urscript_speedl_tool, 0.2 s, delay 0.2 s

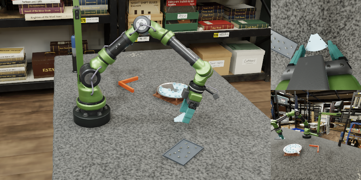R 219 705 1244, -29 96 0, 0 0 100, 81. Camera 1534, 0 43 90, 100 -1 0

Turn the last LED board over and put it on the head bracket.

speedl(in_tool([-0.068, -0.012, -0.030, -0.02, -0.86, -0.46]), a=5)
rq_move(41)
